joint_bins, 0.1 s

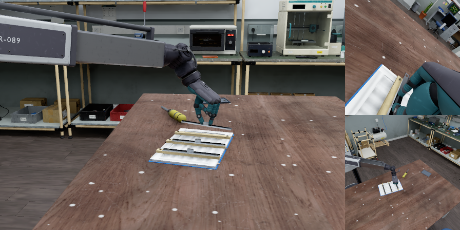R joints -52 82 281 -31 -70 72, 606 590 823, -9 1 -100, 97 -21 -9, 0, tips 16 33 122, 16 61 122, 7 32 73, -8 29 66, -17 31 59. Torso joints 645. Base. Camera 616 -611 1165, -10 96 -26, 99 10 0

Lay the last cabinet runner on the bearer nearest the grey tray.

129 128 132 134 126 125 0 128 128 128 128 128 128 128 128 128 128 128 128 128 128 128 128 128 128 128
